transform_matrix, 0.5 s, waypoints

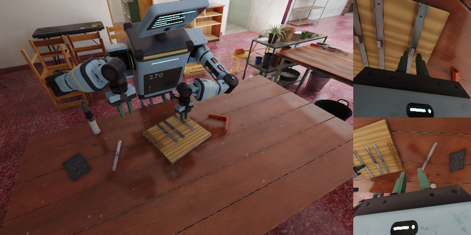R 440 -302 287, 0 0 -100, 26 -97 0, 30. L 354 31 57, 0 0 -100, -27 96 0, 21. Base. Camera 1071 -325 766, -69 29 -66, 41 91 -3
right matrix: 0.966 0.259 0.005 0.440 0.259 -0.966 0.002 -0.302 0.005 0.000 -1.000 0.287; gripper: 0.030
left matrix: -0.962 -0.274 0.001 0.354 -0.274 0.962 0.002 0.031 -0.002 0.002 -1.000 0.057; gripper: 0.021
base: 0.000 0.000 0.000

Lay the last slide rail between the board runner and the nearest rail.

right matrix: 0.966 0.259 0.004 0.440 0.259 -0.966 0.002 -0.302 0.005 -0.001 -1.000 0.287
left matrix: -0.962 -0.274 0.002 0.392 -0.274 0.962 0.004 0.042 -0.003 0.004 -1.000 0.096; gripper: 0.028
